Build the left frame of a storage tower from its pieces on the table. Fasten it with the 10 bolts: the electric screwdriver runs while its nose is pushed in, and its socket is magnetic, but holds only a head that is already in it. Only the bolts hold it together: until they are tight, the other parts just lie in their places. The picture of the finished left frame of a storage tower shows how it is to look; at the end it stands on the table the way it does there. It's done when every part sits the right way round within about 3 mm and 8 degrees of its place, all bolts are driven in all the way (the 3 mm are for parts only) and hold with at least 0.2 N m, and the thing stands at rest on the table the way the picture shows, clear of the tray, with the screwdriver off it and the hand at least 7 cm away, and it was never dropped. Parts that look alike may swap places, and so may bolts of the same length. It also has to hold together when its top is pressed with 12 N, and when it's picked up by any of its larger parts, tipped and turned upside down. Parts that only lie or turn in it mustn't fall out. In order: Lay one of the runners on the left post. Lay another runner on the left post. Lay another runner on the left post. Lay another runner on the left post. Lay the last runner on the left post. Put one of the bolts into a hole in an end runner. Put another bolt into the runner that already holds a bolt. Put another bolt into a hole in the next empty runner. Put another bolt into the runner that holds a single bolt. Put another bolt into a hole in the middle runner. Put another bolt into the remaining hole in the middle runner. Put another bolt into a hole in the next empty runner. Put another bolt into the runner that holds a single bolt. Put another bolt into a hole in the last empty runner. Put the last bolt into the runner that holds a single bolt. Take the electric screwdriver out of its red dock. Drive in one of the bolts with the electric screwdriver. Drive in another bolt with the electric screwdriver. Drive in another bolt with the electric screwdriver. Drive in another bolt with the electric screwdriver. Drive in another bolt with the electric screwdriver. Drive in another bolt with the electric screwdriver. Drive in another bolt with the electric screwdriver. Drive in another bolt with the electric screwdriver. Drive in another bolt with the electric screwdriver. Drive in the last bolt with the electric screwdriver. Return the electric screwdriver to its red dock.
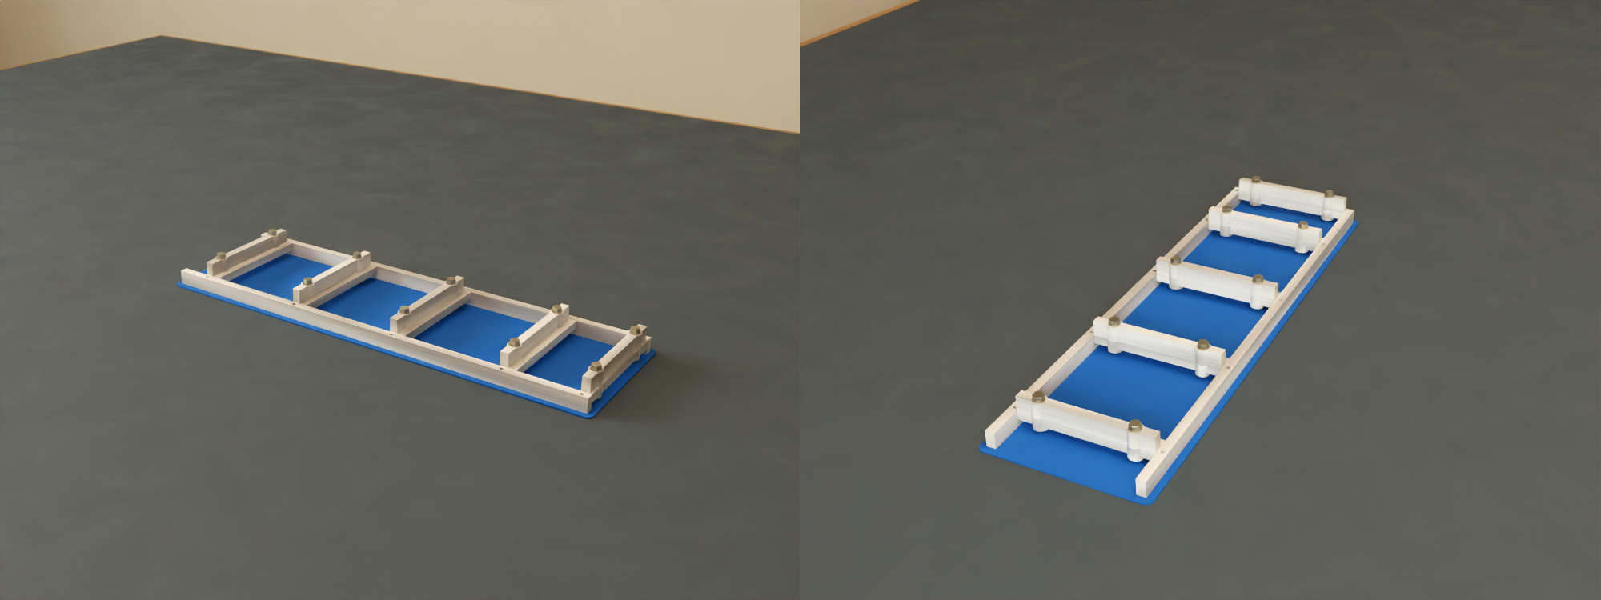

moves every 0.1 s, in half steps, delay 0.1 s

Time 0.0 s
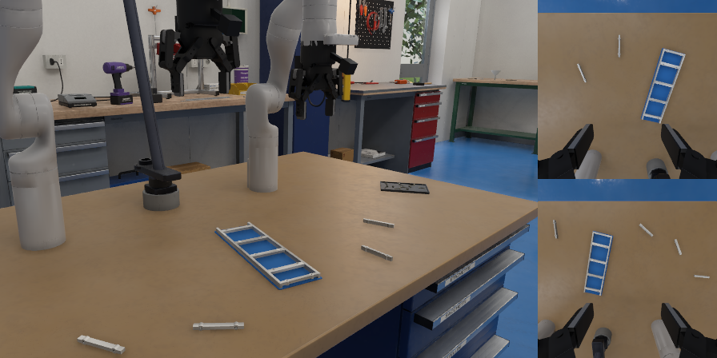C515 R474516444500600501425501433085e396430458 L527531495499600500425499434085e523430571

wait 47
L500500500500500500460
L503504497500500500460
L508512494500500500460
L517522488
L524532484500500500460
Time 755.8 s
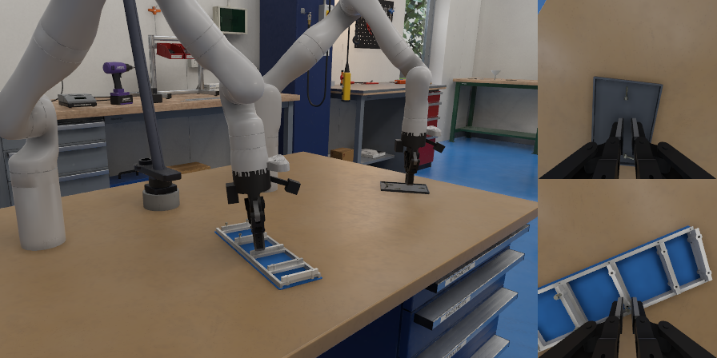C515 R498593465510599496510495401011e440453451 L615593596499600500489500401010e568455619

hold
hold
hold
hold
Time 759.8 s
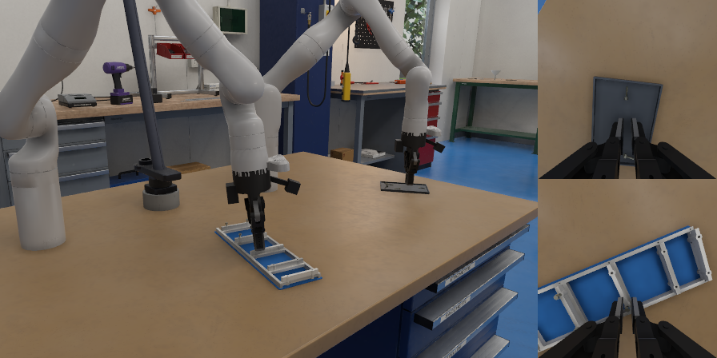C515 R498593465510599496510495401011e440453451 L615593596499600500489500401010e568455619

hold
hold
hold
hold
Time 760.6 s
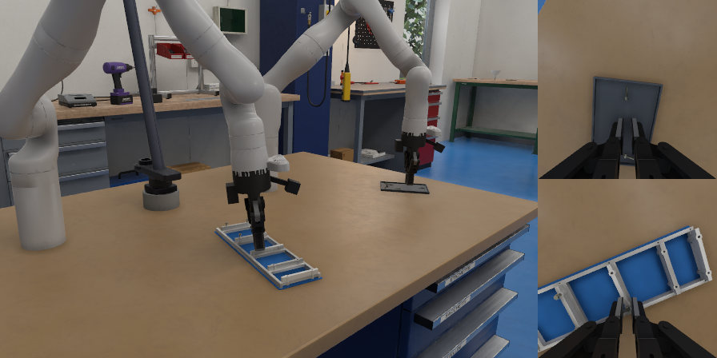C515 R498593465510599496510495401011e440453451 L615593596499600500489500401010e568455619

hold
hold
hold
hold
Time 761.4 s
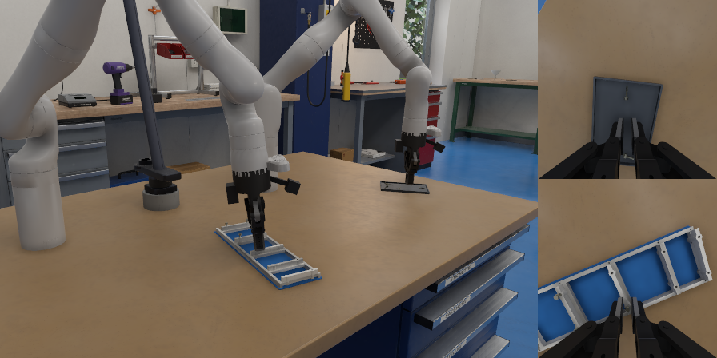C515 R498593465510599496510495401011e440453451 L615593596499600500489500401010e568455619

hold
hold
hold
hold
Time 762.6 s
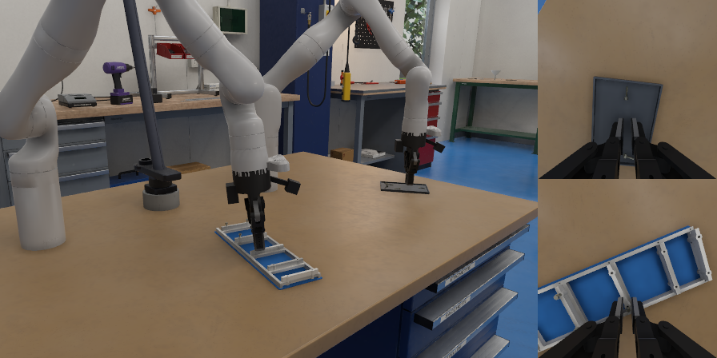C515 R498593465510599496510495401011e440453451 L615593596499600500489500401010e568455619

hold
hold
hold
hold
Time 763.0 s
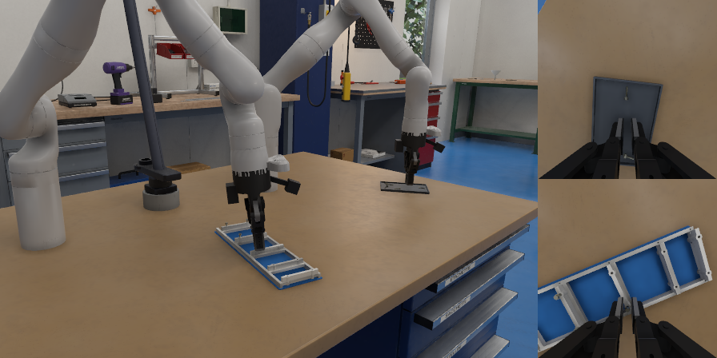C515 R498593465510599496510495401011e440453451 L615593596499600500489500401010e568455619

hold
hold
hold
hold
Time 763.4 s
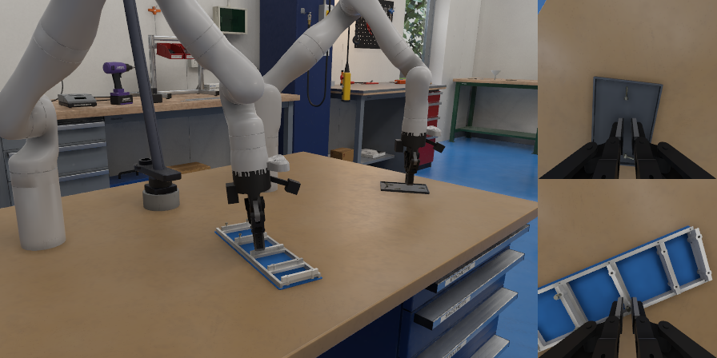C515 R498593465510599496510495401011e440453451 L615593596499600500489500401010e568455619

hold
hold
hold
hold
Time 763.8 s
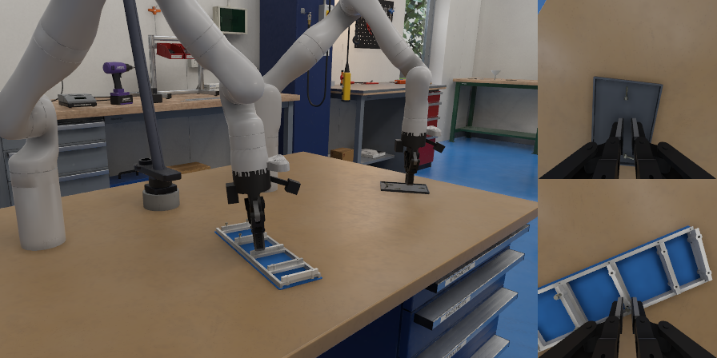C515 R498593465510599496510495401011e440453451 L615593596499600500489500401010e568455619

hold
hold
hold
hold
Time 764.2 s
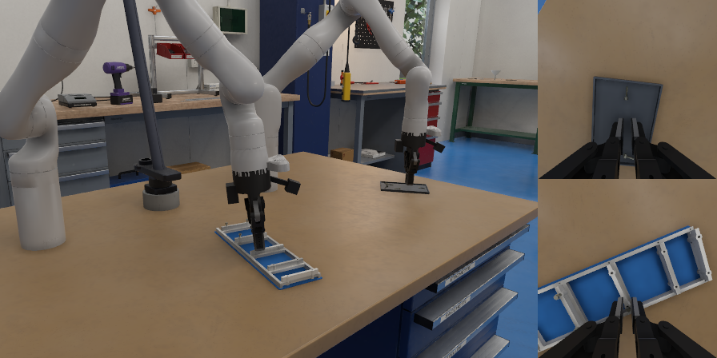C515 R498593465510599496510495401011e440453451 L615593596499600500489500401010e568455619

hold
hold
hold
hold
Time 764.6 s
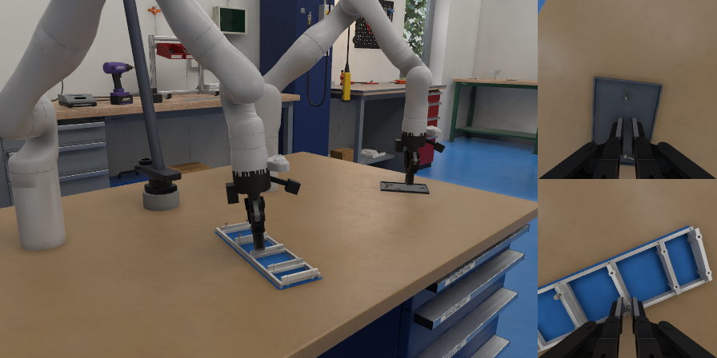C515 R498593465510599496510495401011e440453451 L615593596499600500489500401010e568455619

hold
hold
R500500500500500500504
R500496500
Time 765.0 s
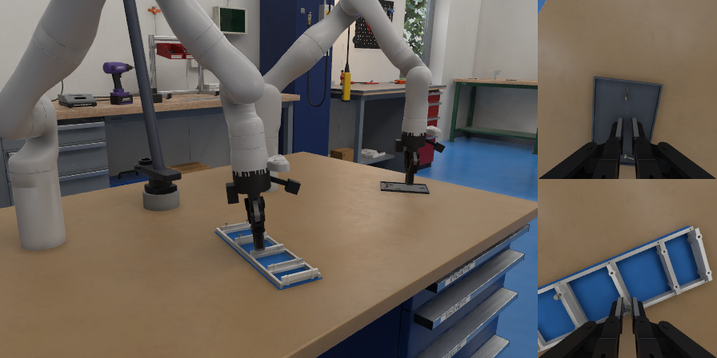C515 R498593465510599496510495401011e440453451 L615593596499600500489500401010e568455619

R500494500
R501488499500500503500e495502485
R500488497502500507500
R501488499505500510500
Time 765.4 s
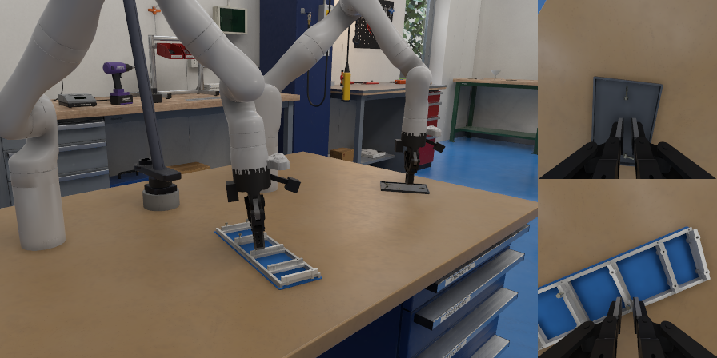C515 R498591465509600496510495401015e439453450 L615593596499600500489500401010e568455619

R500492500506500514500e507524466
R501492499505500513500
R501496499505500510500e508522474
R501498501
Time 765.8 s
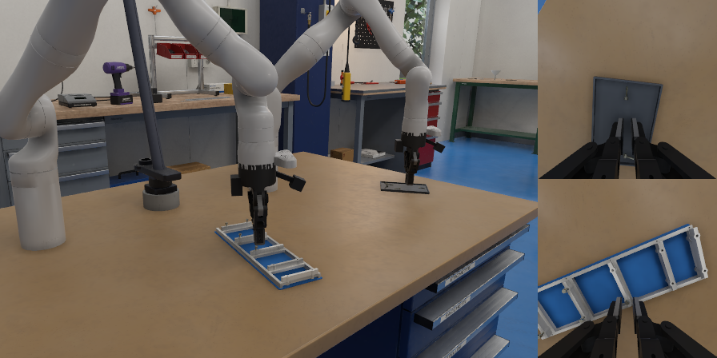C515 R498589465501600499510499401015e440457444 L615593596499600500489500401010e568455619

hold
hold
hold
hold
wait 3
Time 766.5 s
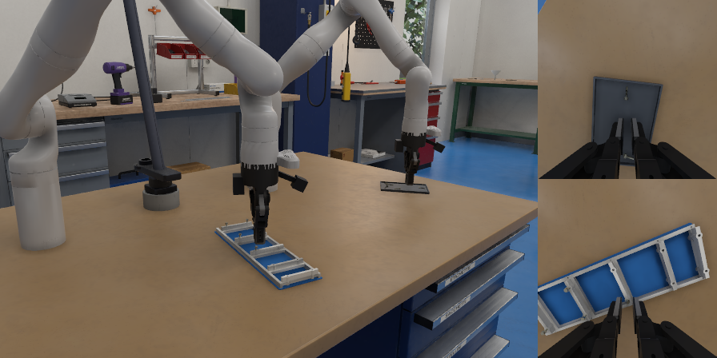C515 R498589465499600501510501401015e441458442 L615593596499600500489500401010e568455619

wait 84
R500506500
R500510500
R499514499
R501512499
R500510500
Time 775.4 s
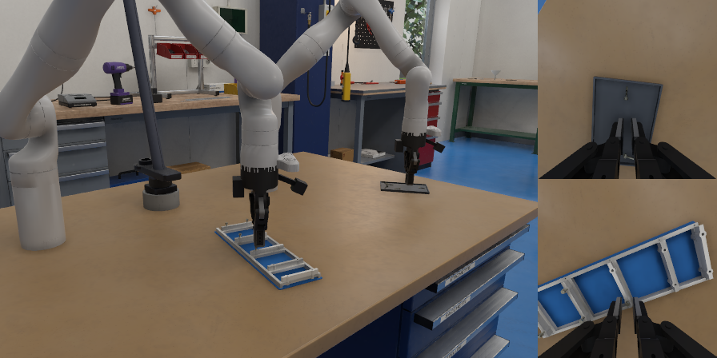C515 R498591465499600501510501401015e441459442 L615593596499600500489500401010e568455619

R501506501
R500506500
hold
R499502501
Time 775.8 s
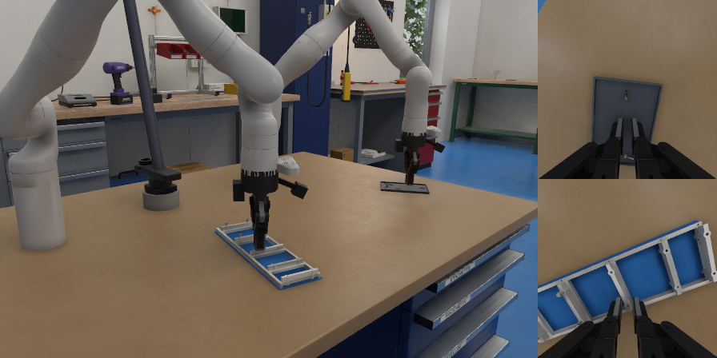C515 R499592465499600501510501401015e442460442 L615593596499600500489500401010e568455619

R500500500500500500485
R500500500
hold
hold
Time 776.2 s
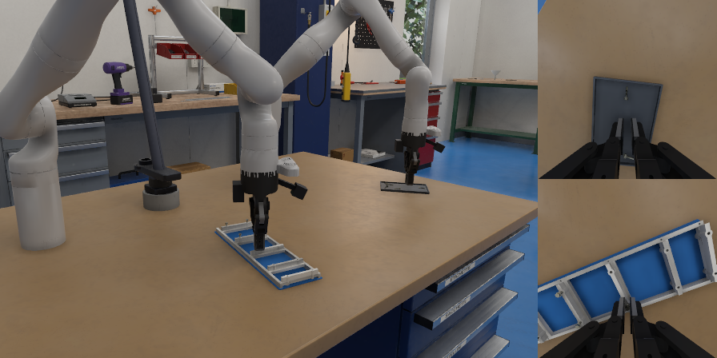C515 R498593465499600501510501401006e442460442 L615593596499600500489500401010e568455619

hold
hold
hold
hold
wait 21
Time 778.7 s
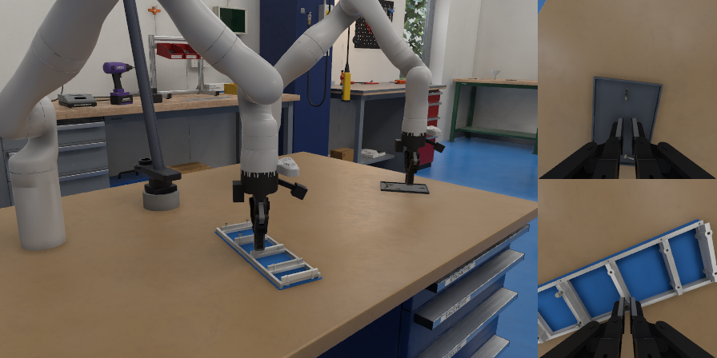C515 R498593465499600501510501401006e442460442 L615593596499600500489500401010e568455619

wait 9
R500498500
hold
hold
hold
R499502501
R499504501
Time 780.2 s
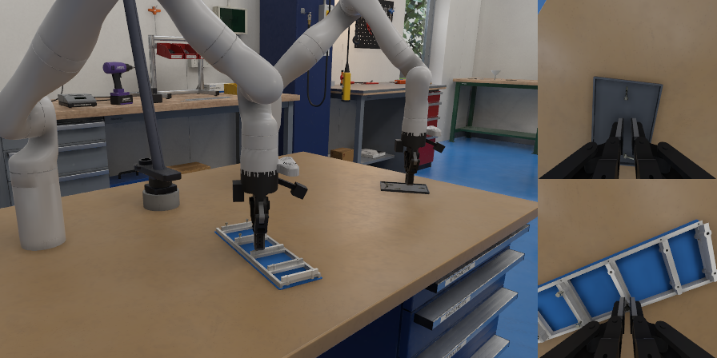C515 R498592465499600501510501401006e442460442 L615593596499600500489500401010e568455619

R500506500
hold
R499506501
hold
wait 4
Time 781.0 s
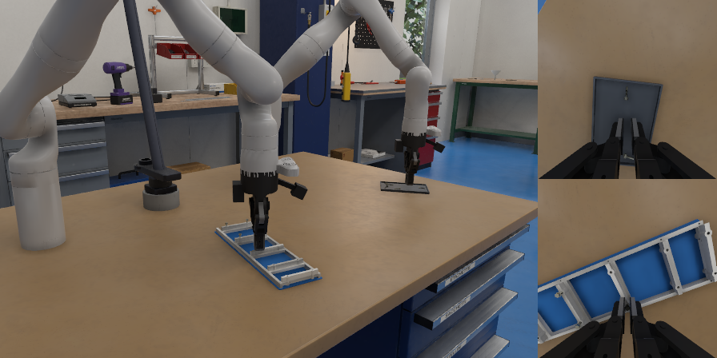C515 R498593465499600500510501401006e442460442 L615593596499600500489500401010e568455619

hold
hold
hold
hold
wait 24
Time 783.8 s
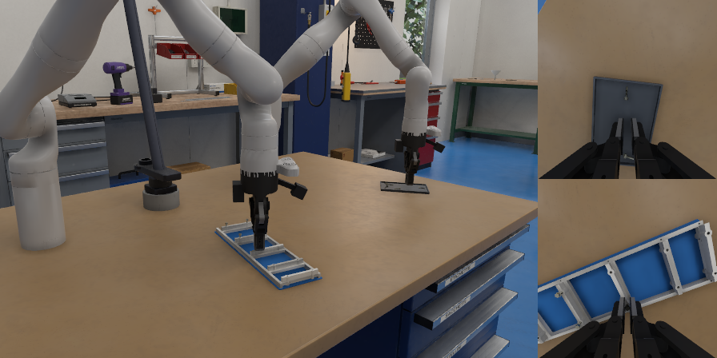C515 R498593465499600500510501401006e442460442 L615593596499600500489500401010e568455619

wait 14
R499504501
R499502501
R499498501
hold
hold
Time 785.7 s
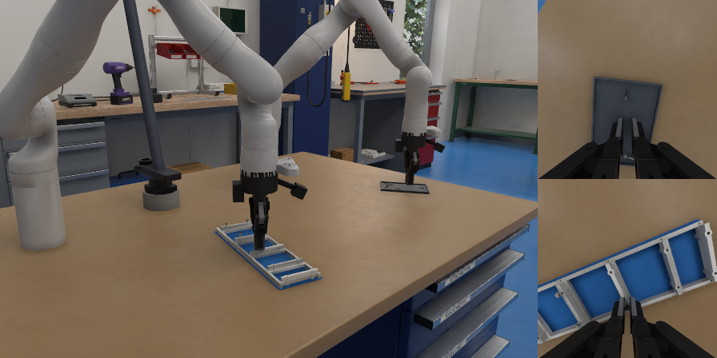C515 R498593465499600501510501401006e442460442 L615593596499600500489500401010e568455619

R500500500
R499502501
R500504500
hold
R501506501
hold
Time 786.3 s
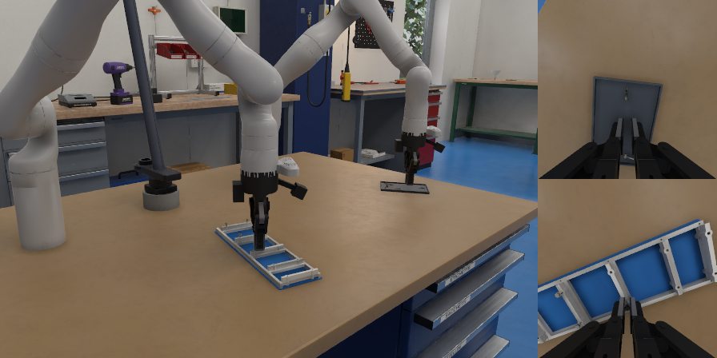C515 R498593465499600501510501401006e442460442 L615593596499600500489500401010e568455619

hold
hold
hold
hold
hold
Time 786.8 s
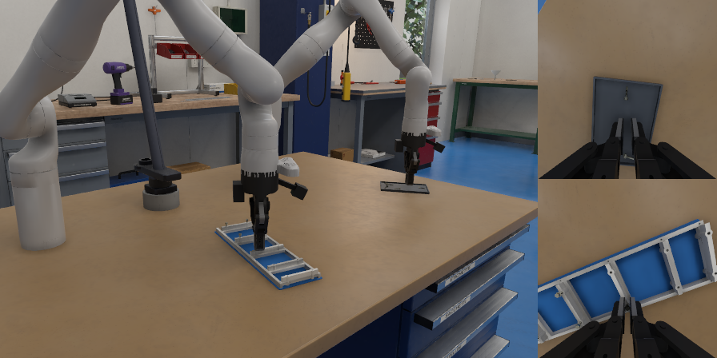C515 R498593465499600500510501401006e443461442 L615593596499600500489500401010e568455619

hold
hold
hold
hold
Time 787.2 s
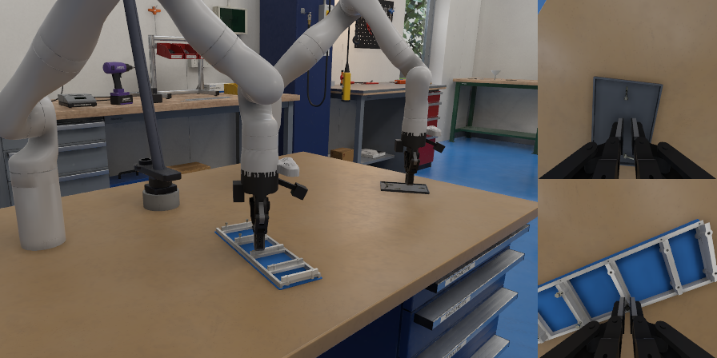C515 R498593465499600500510501401006e443461442 L615593596499600500489500401010e568455619

hold
hold
hold
hold
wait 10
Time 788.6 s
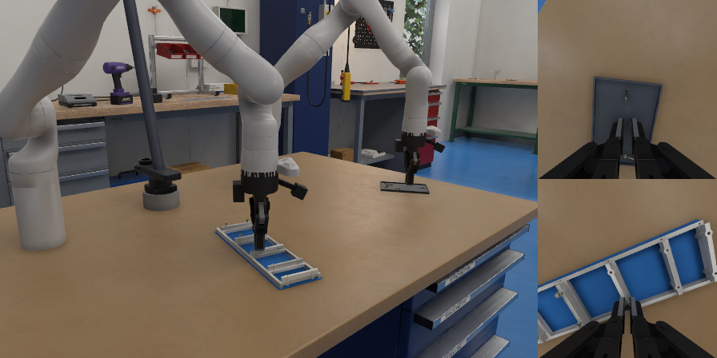C515 R498593465499600500510501401006e443461442 L615593596499600500489500401010e568455619

hold
hold
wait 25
R499504501
R499500501
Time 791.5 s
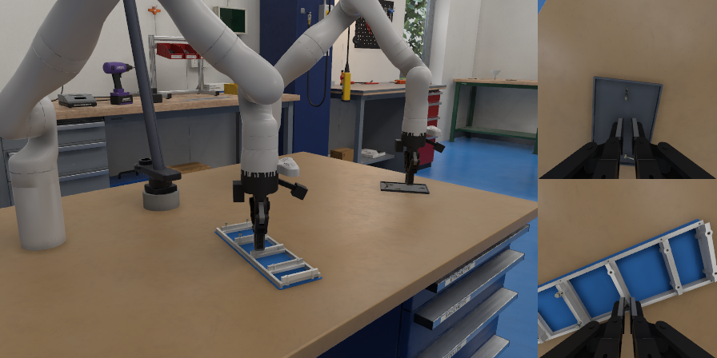C515 R498593465499600500510501401006e443461442 L615593596499600500489500401010e568455619

R499498501
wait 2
R499500501
R499502501
R499504501
hold
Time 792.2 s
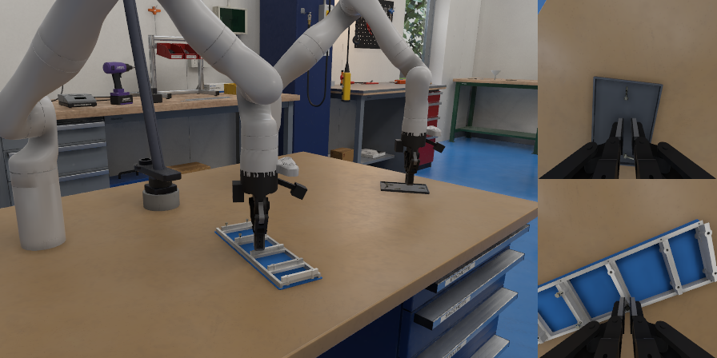C515 R498593465499600500510501401006e442460442 L615593596499600500489500401010e568455619

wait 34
R499506501500504500500
R500506500500516500500
R500506500500530500500
R499504499500546500500
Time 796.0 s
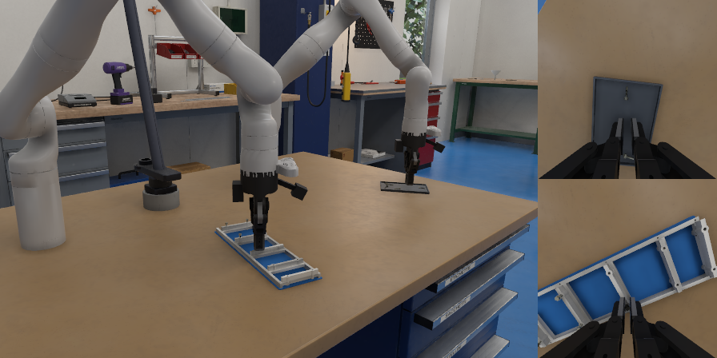C515 R498593465499600500505500400006e442460443 L615593596499600500489500401010e568455619

R499504499500558500500
R499504499503562500500
R499504499501562501500
R499504499500562500500
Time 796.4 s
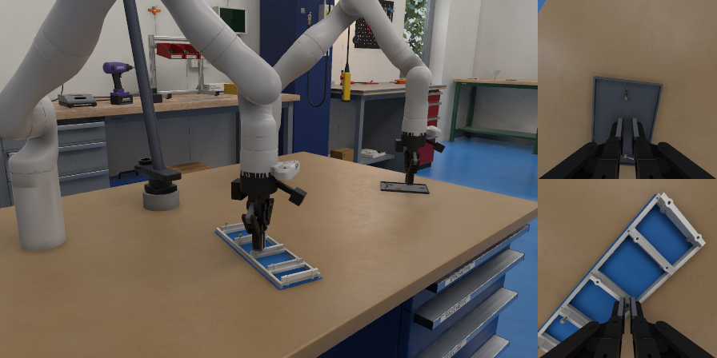C515 R498593463499600501462501408006e442458447 L615593596499600500489500401010e568455619

R499504499500562500500
R496504499500560500500
R496504499500560500500
R496504499500562500500
